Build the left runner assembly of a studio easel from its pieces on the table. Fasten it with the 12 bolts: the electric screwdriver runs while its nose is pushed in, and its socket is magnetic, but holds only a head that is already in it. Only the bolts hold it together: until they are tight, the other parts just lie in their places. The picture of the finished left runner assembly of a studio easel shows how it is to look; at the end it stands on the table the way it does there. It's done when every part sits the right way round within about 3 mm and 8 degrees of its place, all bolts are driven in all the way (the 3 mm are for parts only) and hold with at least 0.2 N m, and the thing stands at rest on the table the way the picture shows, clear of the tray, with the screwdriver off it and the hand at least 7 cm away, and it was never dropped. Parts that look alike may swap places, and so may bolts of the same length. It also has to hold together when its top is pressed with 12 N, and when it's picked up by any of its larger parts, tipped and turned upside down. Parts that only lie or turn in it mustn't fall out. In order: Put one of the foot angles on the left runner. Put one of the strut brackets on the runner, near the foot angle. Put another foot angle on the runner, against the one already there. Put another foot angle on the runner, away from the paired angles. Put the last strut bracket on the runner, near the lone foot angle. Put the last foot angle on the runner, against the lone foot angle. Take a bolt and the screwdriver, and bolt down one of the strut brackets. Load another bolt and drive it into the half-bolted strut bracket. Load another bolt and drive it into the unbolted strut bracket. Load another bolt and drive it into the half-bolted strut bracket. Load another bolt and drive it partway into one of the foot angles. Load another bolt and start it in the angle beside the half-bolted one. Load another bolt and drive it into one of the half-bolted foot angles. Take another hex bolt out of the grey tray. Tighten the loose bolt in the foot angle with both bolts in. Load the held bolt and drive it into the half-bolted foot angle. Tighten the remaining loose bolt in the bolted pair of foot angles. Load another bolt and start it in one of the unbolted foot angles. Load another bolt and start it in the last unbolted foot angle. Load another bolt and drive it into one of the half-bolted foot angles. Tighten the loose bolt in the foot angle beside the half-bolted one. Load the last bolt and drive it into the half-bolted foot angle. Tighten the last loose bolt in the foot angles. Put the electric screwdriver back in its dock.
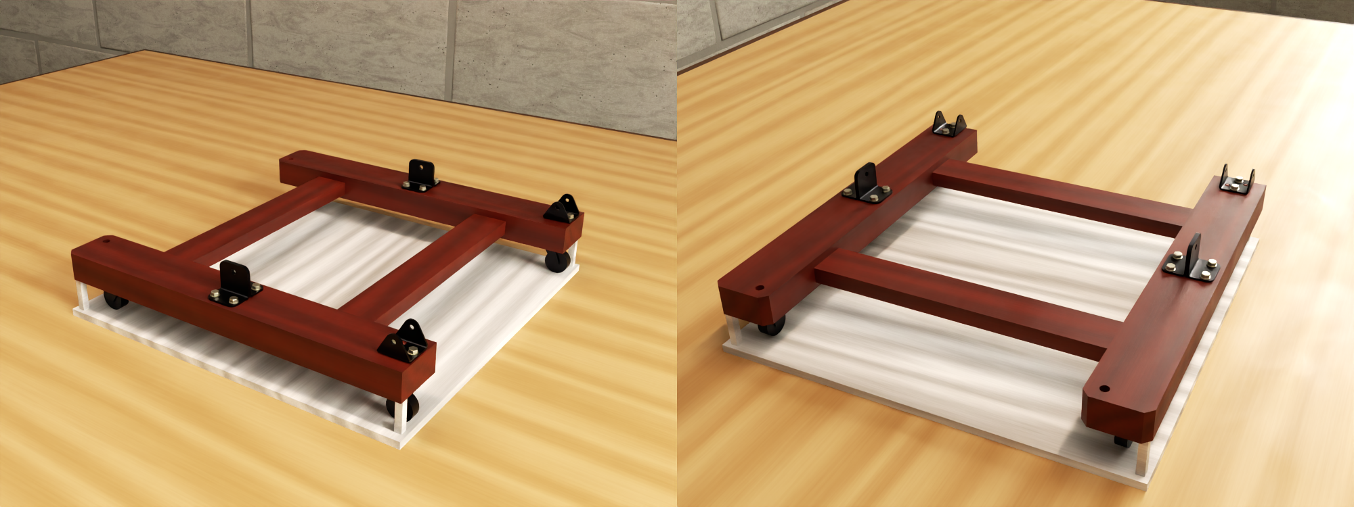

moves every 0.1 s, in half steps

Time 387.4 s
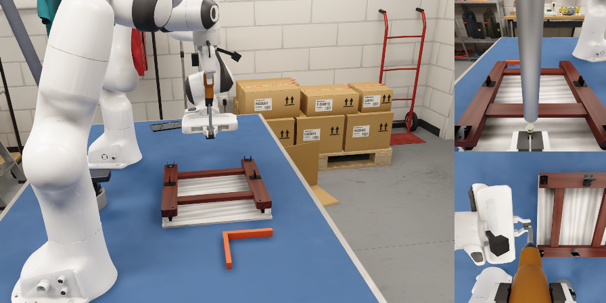C522 R478568578500600500513500401035e444498464 L478616578512525404401501488002e421495630

R502510499
R499506498
R500506500
R502504499
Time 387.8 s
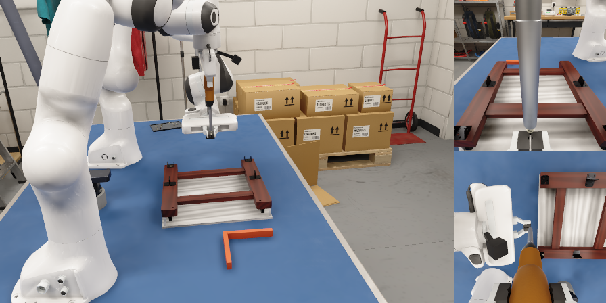C522 R479571577500600501513501401035e444498463 L478616578512525404401501488002e421495630

R500502500
R500500500
R500504500
R499508498
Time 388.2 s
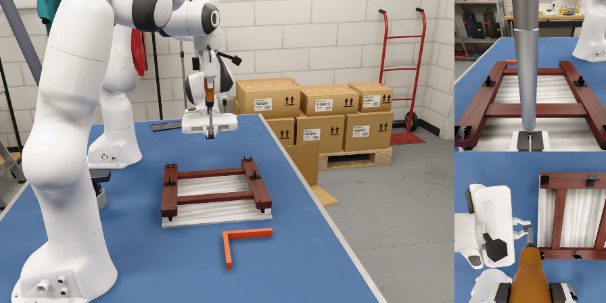C522 R479572577500600501513501401035e445498463 L478616578512525404401501488002e421495630

R499508498
R500508500
R500510500
R499510498
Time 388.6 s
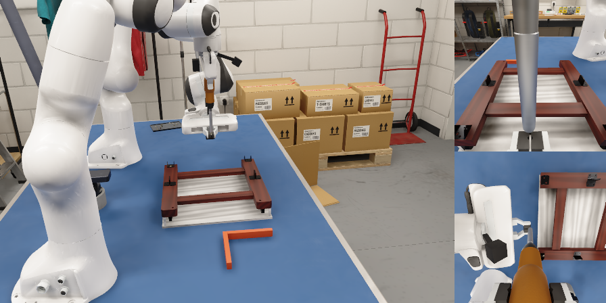C522 R479573577500600501513501401035e445498463 L478616578512525404401501488002e421495630

R499510498 L499498498490500500500
L500498497478500497500
R500510500 L500498497469500495500
R500510500 L500496497466500495500
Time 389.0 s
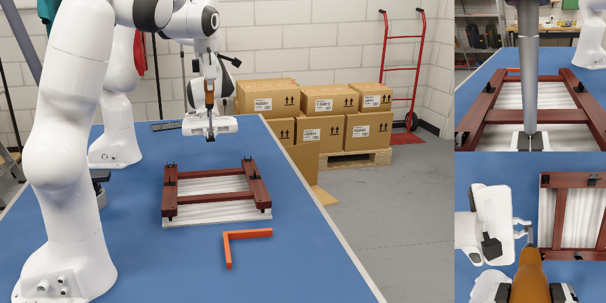C522 R478573577500600502513502401035e445498463 L478616577512512401401501488001e426499637

L500498500473498497500
L500498500
R500504497
R500502497
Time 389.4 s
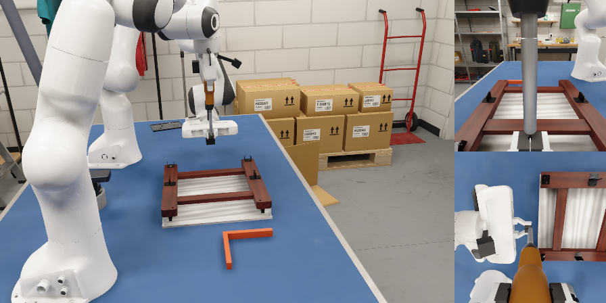C522 R479574577500600502513502401035e445498463 L478616577513500401401500487001e430504643

R499502498
R500502500
hold
hold
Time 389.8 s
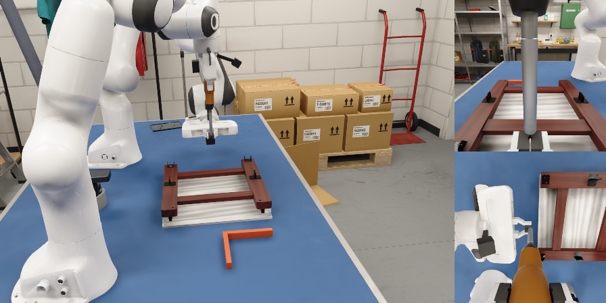C522 R479573577500600502513502401035e445498463 L478616577513501401401500487001e430504643

hold
hold
hold
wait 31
L500498500500500500514
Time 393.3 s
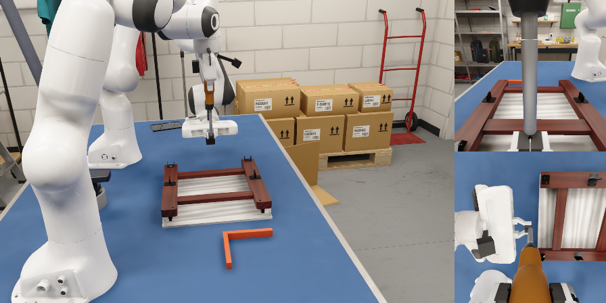C522 R479574577500600502513502401035e445498463 L478616577513501401401500487001e430504643

L500498500500500500511
hold
hold
R498496501
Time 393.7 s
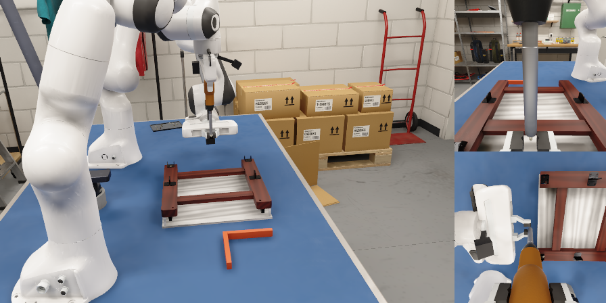C522 R479574577500600501513501401035e445498463 L478616577513501401401500487012e430504643

R500488503
R498482501 L498502504
R494482499 L498502511
R481486491 L499502528504500502500
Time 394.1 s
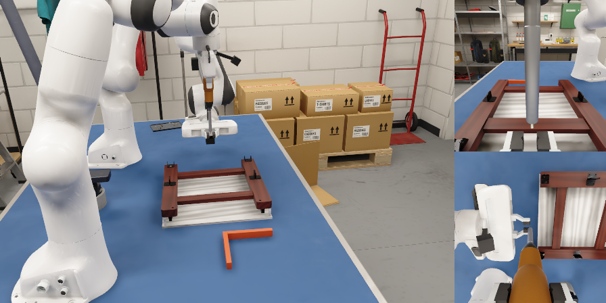C522 R478572577500600501513501401035e444498463 L478616578513501401401500487012e430504643

R460492483 L498504551510502503500
R441500477 L497506574517500503497
R427512472497500500500 L499512590524500505506
R422522468 L502514600529500506500
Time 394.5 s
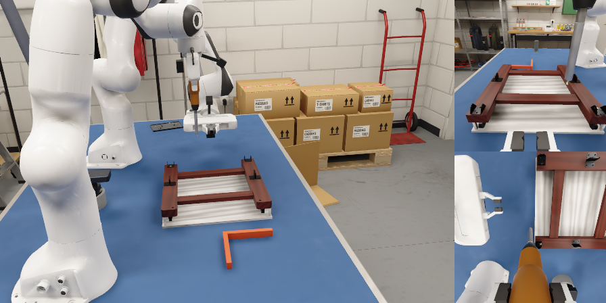C522 R464573572500600501513501401035e435493459 L478618595513515402401499487008e425500642

R417528469 L503514605532500506500
R419532471 L503514605532500506500
R424536474 L502514603532500506500
R439538478 L500514602532500506500
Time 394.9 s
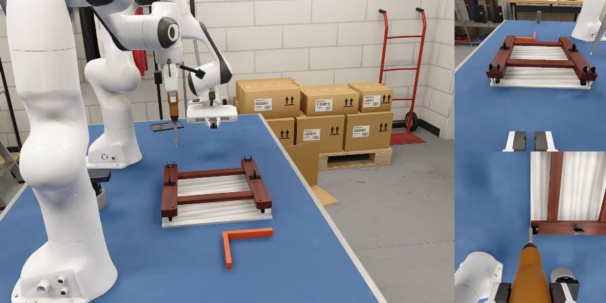C522 R448580566500600501513500401035e421489456 L478621618512537408401498486008e419497641

R458540484498498501500 L502514603533500508500
R477538492 L500514604533500508500
R492532496 L493516602532500506500
R499526498 L483518602532498506500
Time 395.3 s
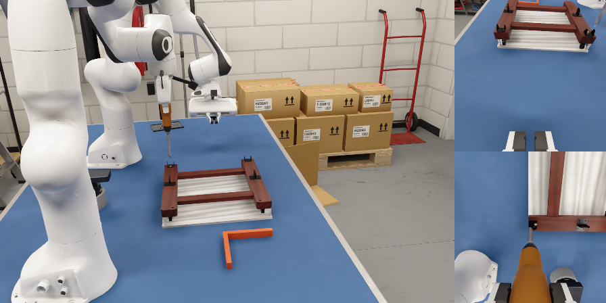C522 R443588565500600500513500401035e421489457 L478624637510555417401496485008e416496641

R502518499 L474518599534498505500
R501510502 L463516597534498505500
L452516593532500506500
L442516590533500508500
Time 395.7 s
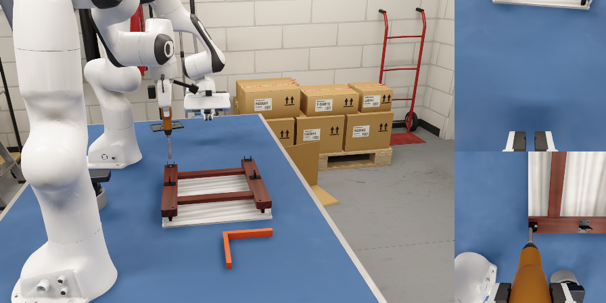C522 R444591565500600500513500401035e423490458 L469627660508575434402496483008e413495641

L437516584533498508500
L435516580532498506500
L430514577532498506500
L429512575535498507500
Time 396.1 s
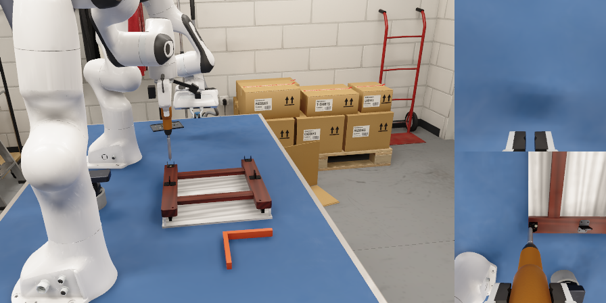C522 R444590565500600500513500401035e423490458 L455630677506588453402496480008e408493640

L428512578535498507500
L431514581534498505500
L429514582532498506500
L429514579533498508500
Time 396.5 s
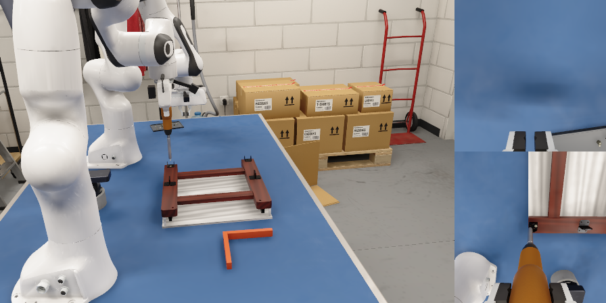C522 R444590565500600500513500401035e423490458 L440633695503597475403498478008e405492641

L430516577533498508500
L435518570531498505500e492508526
L445522563528498504500
L458522548522500503500
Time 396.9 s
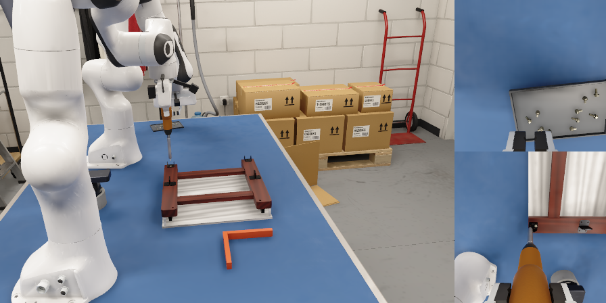C522 R444590565500600500513500401035e423490457 L427636709500600495403499476008e404494646

L474520529514500502500
L485514516
L494508505504500502500
hold
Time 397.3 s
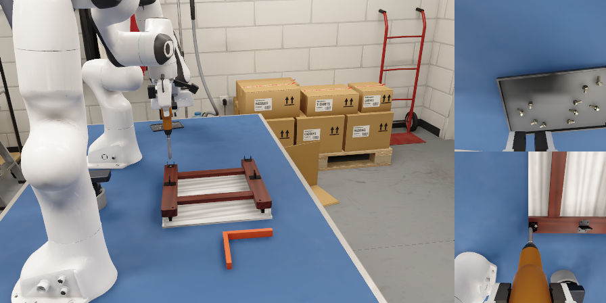C522 R443590565500600500513500401035e423490457 L424639712500600500403500476008e405496650

hold
L500500500
hold
hold
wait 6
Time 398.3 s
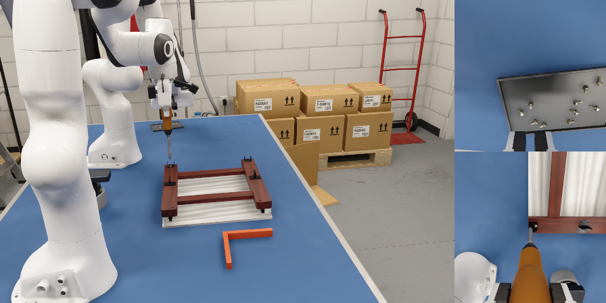C522 R444590565500600500513500401035e423490458 L424639712499600501403500476008e405496649

hold
hold
hold
hold
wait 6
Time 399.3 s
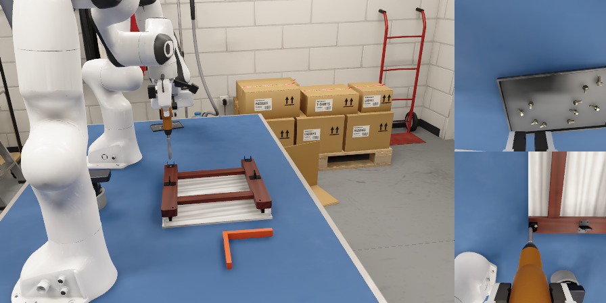C522 R444590565500600500513500401035e423490458 L424639712499600501403500476008e405496649

hold
hold
hold
hold
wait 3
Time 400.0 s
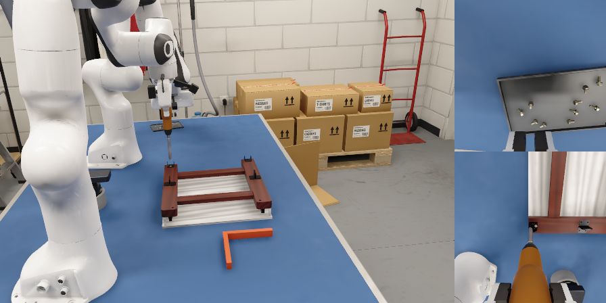C522 R444590565500600500513500401035e423490458 L424639712499600501403500476008e405496649

hold
hold
hold
hold
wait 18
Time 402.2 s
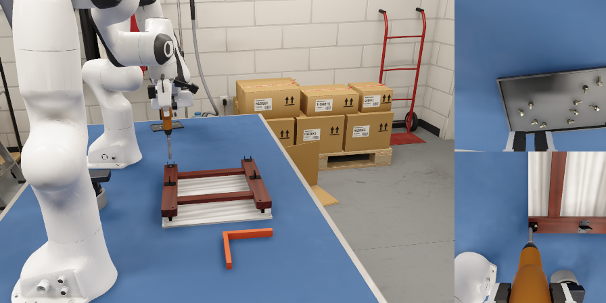C522 R444590565500600500513500401035e423490458 L424639712499600501403500476008e405496649

hold
hold
hold
hold
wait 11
